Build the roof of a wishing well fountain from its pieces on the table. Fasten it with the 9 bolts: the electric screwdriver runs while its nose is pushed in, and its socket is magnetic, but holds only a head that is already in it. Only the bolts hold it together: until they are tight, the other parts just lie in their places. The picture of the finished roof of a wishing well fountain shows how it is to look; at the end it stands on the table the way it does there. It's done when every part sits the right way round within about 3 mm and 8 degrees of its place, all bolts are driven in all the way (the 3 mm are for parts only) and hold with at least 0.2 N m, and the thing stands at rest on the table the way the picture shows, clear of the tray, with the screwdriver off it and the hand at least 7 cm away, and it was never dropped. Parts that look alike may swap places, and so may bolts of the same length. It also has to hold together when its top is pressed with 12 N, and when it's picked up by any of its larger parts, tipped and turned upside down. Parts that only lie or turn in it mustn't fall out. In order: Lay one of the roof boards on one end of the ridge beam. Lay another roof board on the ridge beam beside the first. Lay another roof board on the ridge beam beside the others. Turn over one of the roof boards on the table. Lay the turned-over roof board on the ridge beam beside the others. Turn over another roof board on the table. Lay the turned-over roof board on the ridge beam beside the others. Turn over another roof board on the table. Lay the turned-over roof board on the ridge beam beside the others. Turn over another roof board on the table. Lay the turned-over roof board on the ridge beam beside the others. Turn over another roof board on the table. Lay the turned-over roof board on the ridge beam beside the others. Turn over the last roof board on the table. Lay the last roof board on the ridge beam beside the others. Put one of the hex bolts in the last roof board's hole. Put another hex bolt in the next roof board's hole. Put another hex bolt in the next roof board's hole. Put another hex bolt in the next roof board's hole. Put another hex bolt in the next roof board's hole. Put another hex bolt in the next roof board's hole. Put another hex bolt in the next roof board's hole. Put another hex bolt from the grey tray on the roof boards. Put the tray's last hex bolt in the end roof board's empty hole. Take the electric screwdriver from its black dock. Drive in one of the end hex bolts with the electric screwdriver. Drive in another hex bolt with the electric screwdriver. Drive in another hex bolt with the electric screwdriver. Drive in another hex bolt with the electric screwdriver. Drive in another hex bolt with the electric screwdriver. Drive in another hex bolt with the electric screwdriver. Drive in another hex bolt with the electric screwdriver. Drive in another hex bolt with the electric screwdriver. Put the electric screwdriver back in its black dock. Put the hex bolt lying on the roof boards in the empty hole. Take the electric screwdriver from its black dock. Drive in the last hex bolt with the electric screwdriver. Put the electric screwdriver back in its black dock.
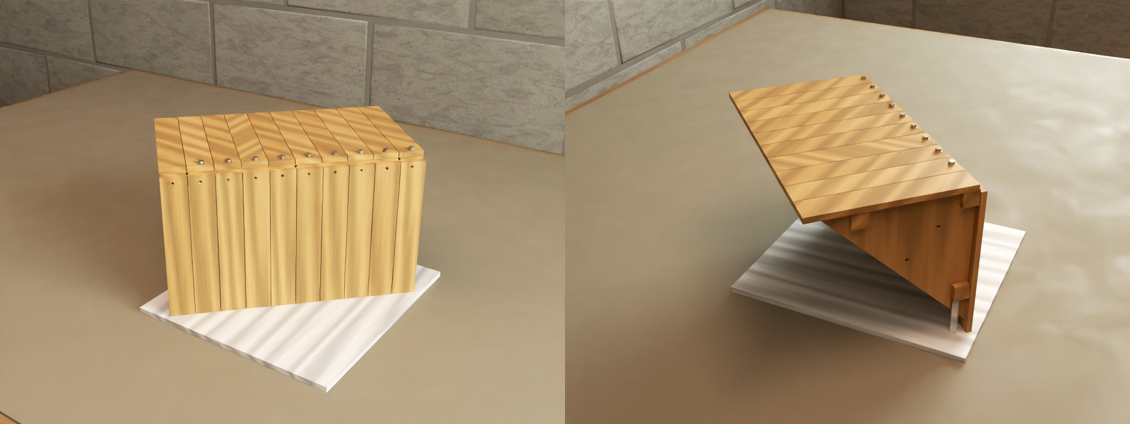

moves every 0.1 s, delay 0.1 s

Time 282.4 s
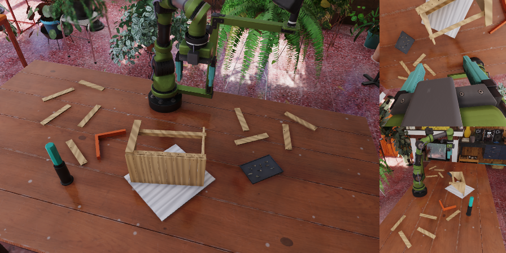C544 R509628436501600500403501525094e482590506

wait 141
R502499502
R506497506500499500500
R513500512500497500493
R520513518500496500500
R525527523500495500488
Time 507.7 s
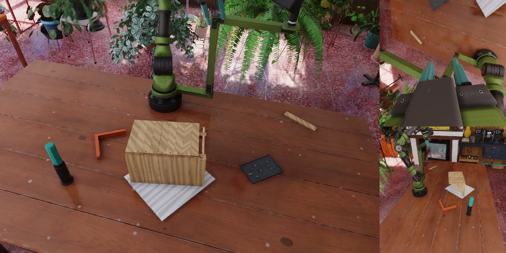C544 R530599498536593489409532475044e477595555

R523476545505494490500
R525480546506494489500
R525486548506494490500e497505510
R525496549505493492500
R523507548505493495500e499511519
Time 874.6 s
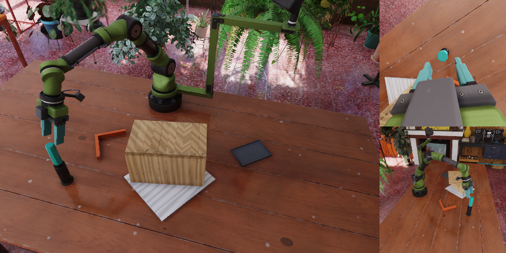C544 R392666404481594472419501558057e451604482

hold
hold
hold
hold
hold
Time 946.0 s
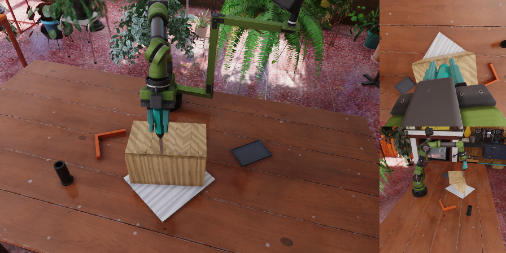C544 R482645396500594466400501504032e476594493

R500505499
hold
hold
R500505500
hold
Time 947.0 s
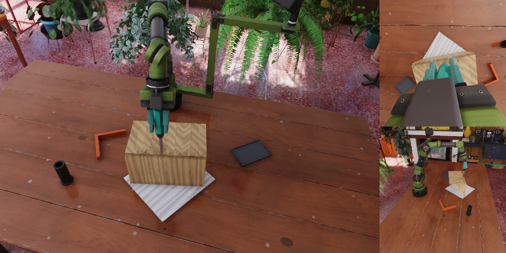C544 R482646396500594466400501504032e477594493

R500505499
hold
hold
R500505500
hold
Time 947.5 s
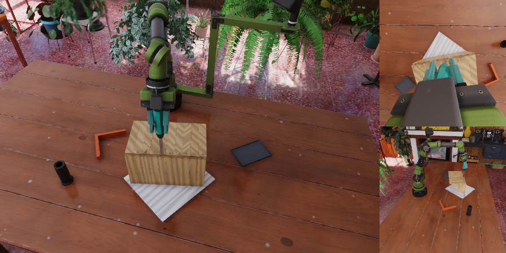C544 R482646396500594467400501504032e477594493

R500505500
hold
hold
R499505499
hold
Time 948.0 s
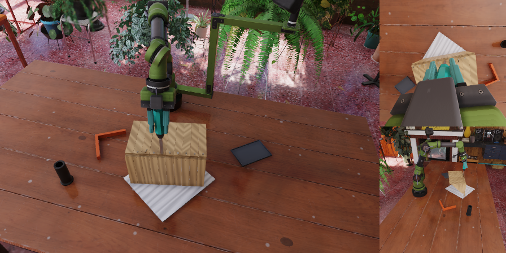C544 R482646396500594466400501504032e476594493

R500505500
R500505500
hold
R500506499
hold
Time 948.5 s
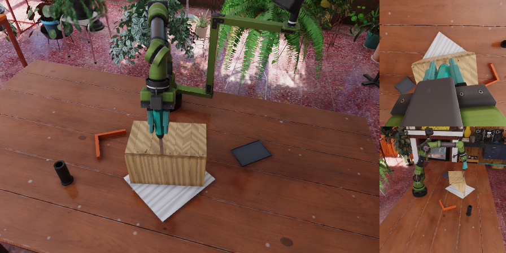C544 R482646396500594466400501504032e476594493

hold
hold
hold
hold
hold
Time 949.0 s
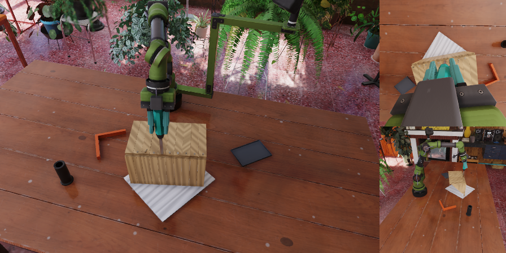C544 R482647396500594467400501504032e477594493

hold
R500506500
hold
hold
R500505499
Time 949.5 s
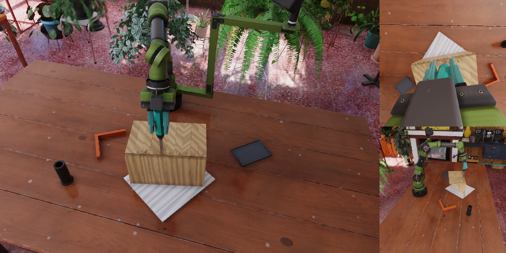C544 R482647396499594466400501504032e477594493

R500506499
hold
hold
R500504499
R500501499
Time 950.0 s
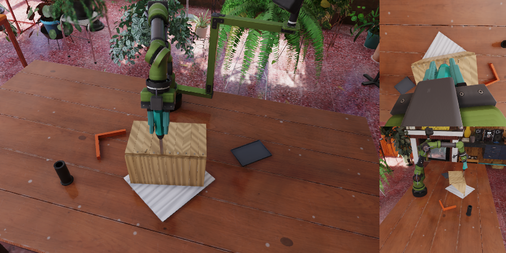C544 R482647396499594467400501504032e477594493

R500499499
R500499500
R500498500
R500496500
R500490500
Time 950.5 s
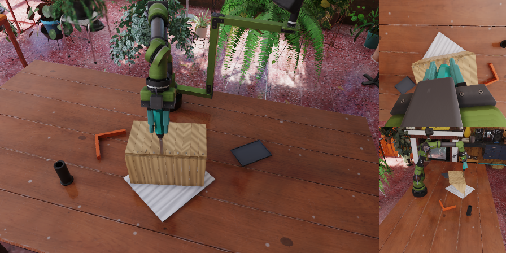C544 R482646396499594467400501504032e477594492

R500480500
R504480499
R512489497
R517496495
R515497496
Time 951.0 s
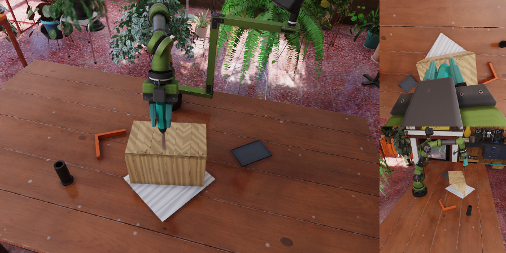C544 R487639395499594467400501504032e478595491

R509497497
hold
R501499500
hold
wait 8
R500501501
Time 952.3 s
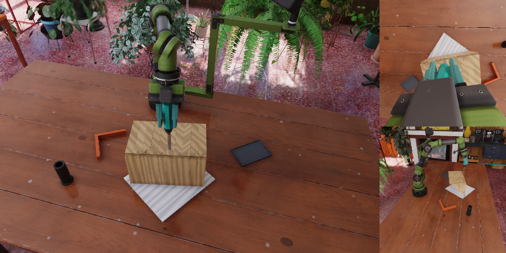C544 R489638394500594467400501504032e479595490

R500504503
R500507504
R499508503
R499508501
R500506500
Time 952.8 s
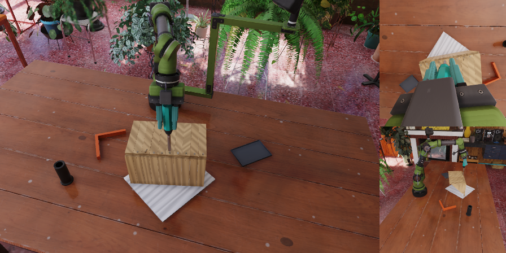C544 R489643396500594467400501504032e478594491

R500504500
R500503500
R500503500
R501502500
R501501501
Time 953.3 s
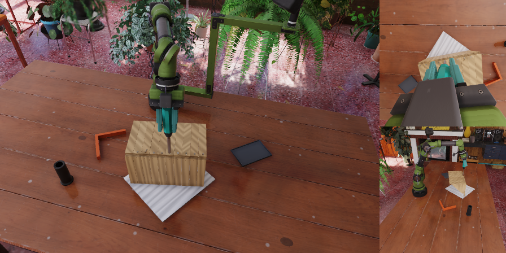C544 R489644395499594467400501504032e478594491

R501501501
R501500501
hold
R500501500
R500502500
R500503500
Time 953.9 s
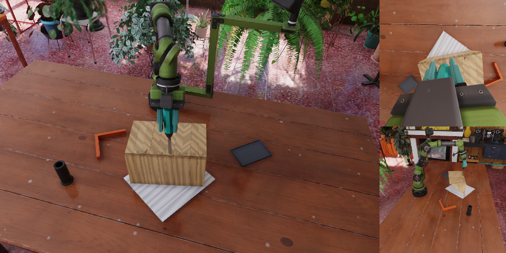C544 R489645396499594466400501504032e478594492

R500505500
R500505499
R500505499
R500506499
hold
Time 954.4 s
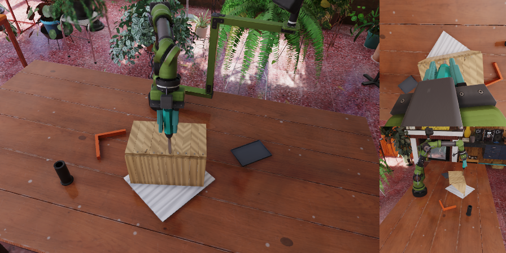C544 R489645396499594467400501504032e478594492

R500505500
hold
hold
R500505499
hold
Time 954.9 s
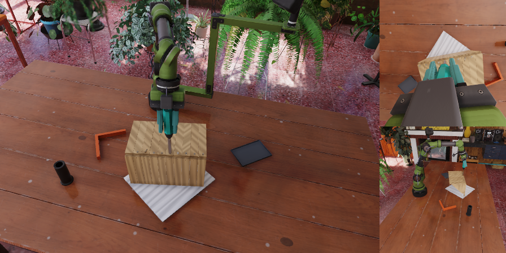C544 R489646396499594467400501504032e478594492

hold
hold
hold
hold
hold
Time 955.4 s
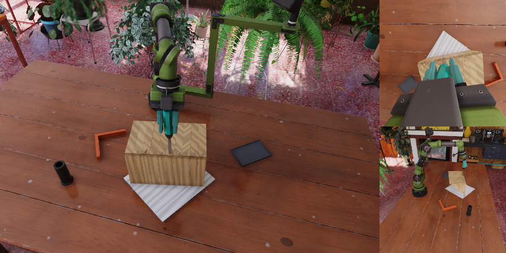C544 R489646396499594467400501504032e478594492

hold
hold
hold
hold
hold
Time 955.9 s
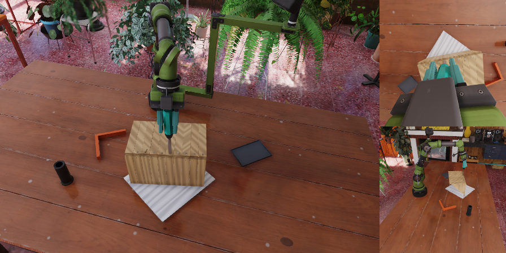C544 R489646396499594467400501504032e478594492

R500505500
hold
hold
R500505499
hold
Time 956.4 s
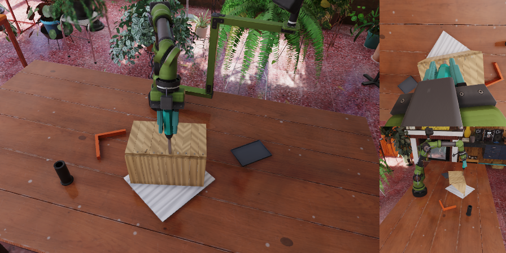C544 R489646396499594467400501504032e478594492

hold
R499505499
hold
R500505500
R500505499
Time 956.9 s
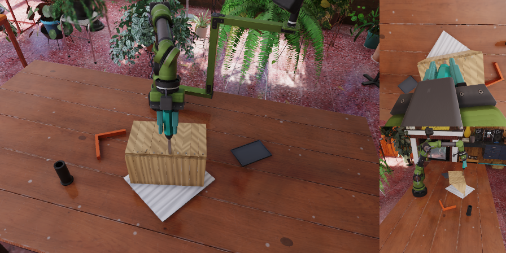C544 R489646396500594467400501504032e478594492

R500505499
hold
hold
R500505499
hold
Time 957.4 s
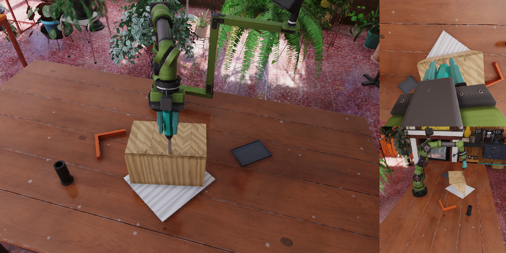C544 R489646396499594467400501504032e478594491

hold
R500505499
hold
R500505500
hold
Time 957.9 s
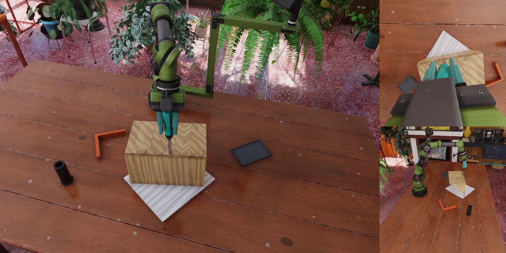C544 R489647396499594467400501504032e478594492

R499506499
hold
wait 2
R499506500
hold
hold
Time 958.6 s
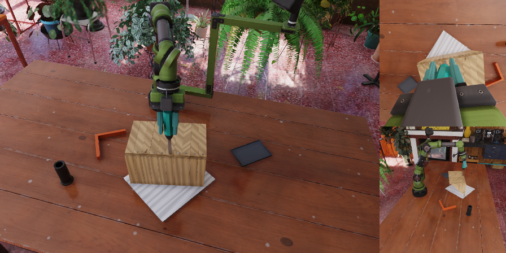C544 R489647396500594467400501504032e478594492

hold
R500505499
R500503499
R500500499
R500498499
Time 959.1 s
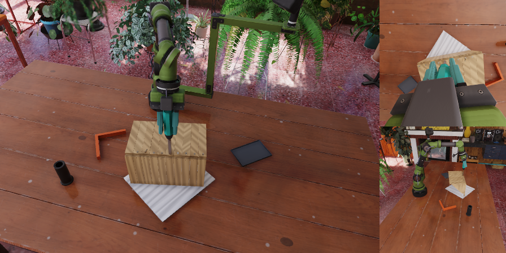C544 R489646396500594467400501504032e478594492

R500498500
R500497500
R500493500
R500483500
R502477499
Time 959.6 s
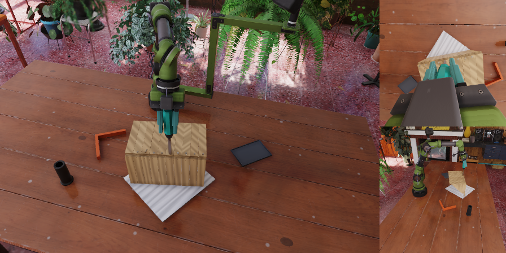C544 R489643396500594467400501504032e478594491

R509485497
R515494495
R516498495
R511498496
R506499498
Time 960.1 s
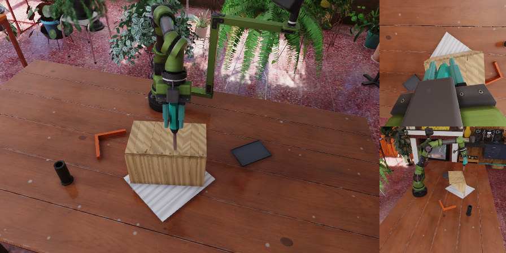C544 R495638394499594467400501504032e481596488

hold
hold
hold
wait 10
R500502502
R500506504
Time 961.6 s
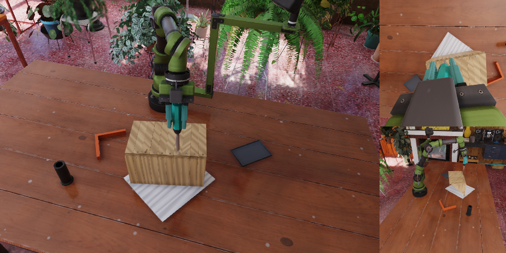C544 R496639394499594467400501504032e481596488

R500507503
R500508502
R500507502
R500505501
R500503501
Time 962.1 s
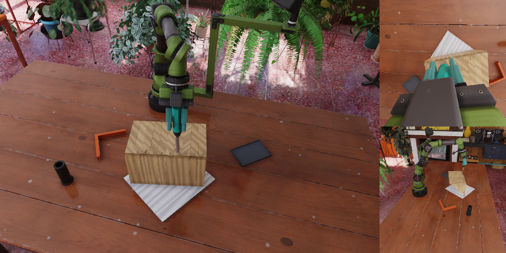C544 R496643395499594467400501504032e480595490

R500503500
R500503500
R500502501
R501501501
R501500501
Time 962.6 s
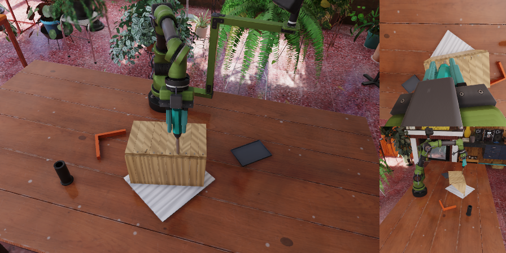C544 R496644395500594467400501504032e480595490

R501500501
hold
R500501500
R500502500
R500503500
R500505500
R500506499
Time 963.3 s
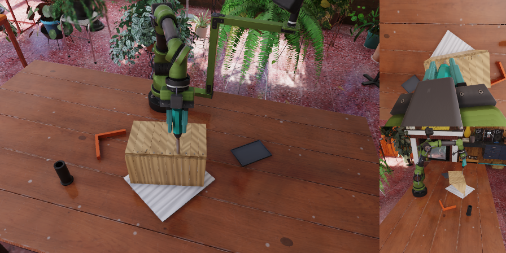C544 R496645396499594466400501504032e480595491

R500506499
R500506499
hold
hold
hold
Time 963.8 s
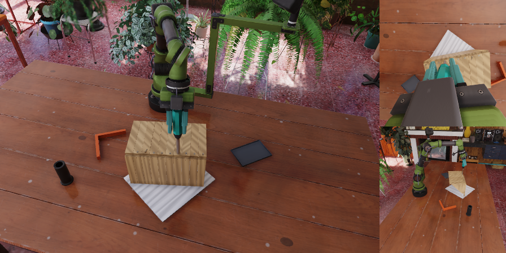C544 R496646395499594467400501504032e480595490

hold
R499505500
hold
R500505500
hold
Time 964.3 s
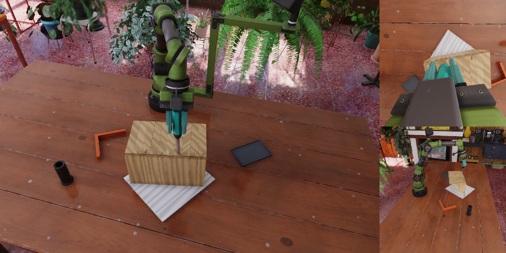C544 R496646395500594467400501504032e480595491

hold
hold
hold
R499505500
hold
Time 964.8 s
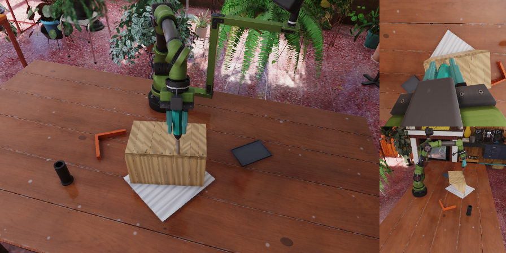C544 R496646395500594466400501504032e480595491

hold
R500505500
hold
hold
R500505500
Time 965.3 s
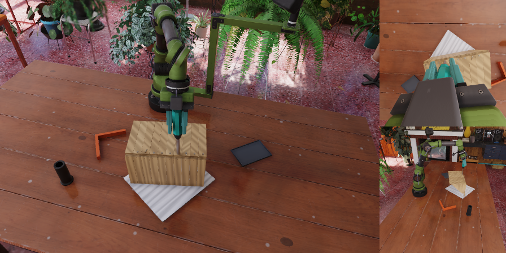C544 R496646396500594466400501504032e480595491

hold
hold
R500505499
hold
hold
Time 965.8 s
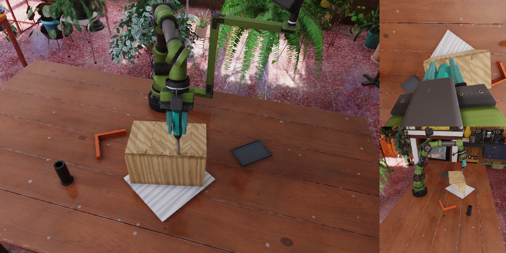C544 R496646395500594467400501504032e480595490

hold
R500505500
hold
hold
R500505499
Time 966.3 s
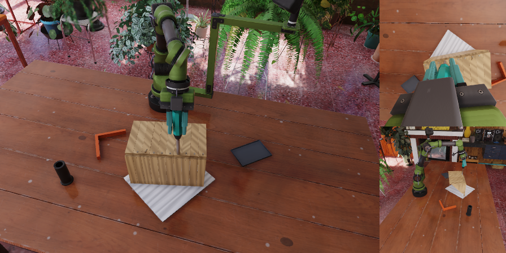C544 R496646395500594467400501504032e480595491

hold
hold
R500505500
hold
hold
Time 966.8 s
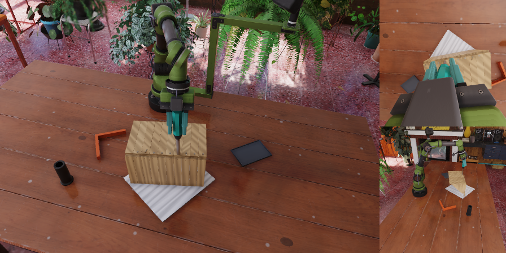C544 R496647395499594467400501504032e480595491

R500505499
hold
R500506499
hold
hold
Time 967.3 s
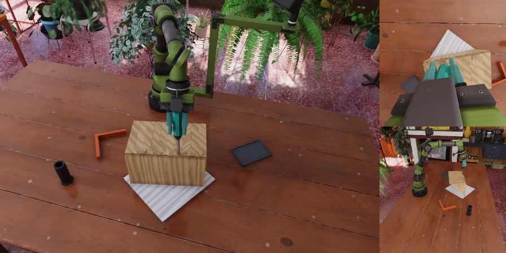C544 R496647395499594467400501504032e480595490

hold
hold
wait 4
R500504500
R500501500
R500499500
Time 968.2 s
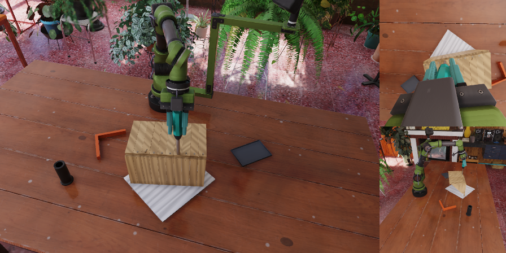C544 R496646395499594467400501504032e480595491

R500498500
R500498500
R500496500
R500488501
R500479501
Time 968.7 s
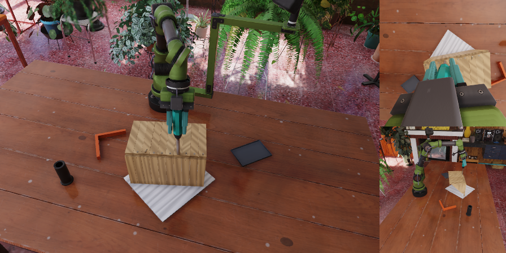C544 R496644395499594467400501504032e480595490

R505480499
R513490495
R516497493
R514499494
R509499497
